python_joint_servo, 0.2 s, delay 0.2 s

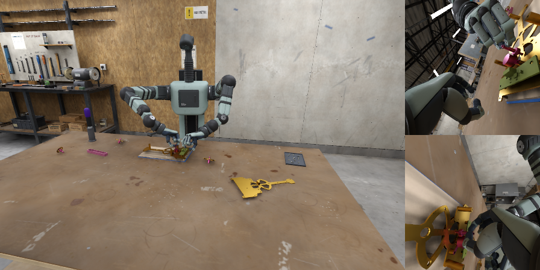R joints 100 34 66 85 23 -38 -155, 538 -39 49, 40 39 -83, -61 79 8, 0, tips 15 30 91, 16 43 92, 6 37 56, -9 35 50. L joints 116 9 11 91 -42 22 -72, 626 31 70, 56 -28 -78, -38 75 -54, 8, tips 15 -25 91, 15 -54 92, 5 -36 62, -8 -34 55. Torso joints 603. Base. Camera 1662 139 526, -94 -3 -34, -3 100 0
right.servo_j([1.743, 0.589, 1.144, 1.492, 0.404, -0.660, -2.709])
right.gripper.move(0.000)
right.move_thumb(0.015, 0.030, 0.091)
right.move_index(0.016, 0.043, 0.092)
right.move_middle(0.006, 0.037, 0.056)
right.move_ring(-0.009, 0.035, 0.050)
left.servo_j([2.028, 0.157, 0.188, 1.586, -0.735, 0.387, -1.264])
left.gripper.move(0.008)
left.move_thumb(0.015, -0.025, 0.091)
left.move_index(0.015, -0.054, 0.092)
left.move_middle(0.005, -0.036, 0.062)
left.move_ring(-0.008, -0.034, 0.055)
torso.move(0.603)
base.move(0.000, 0.000, 0.000)

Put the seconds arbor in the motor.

right.servo_j([1.713, 0.615, 1.157, 1.487, 0.365, -0.683, -2.719])
right.move_thumb(0.015, 0.034, 0.089)
right.move_index(0.017, 0.040, 0.090)
left.move_thumb(0.014, -0.024, 0.091)
left.move_ring(-0.008, -0.034, 0.056)
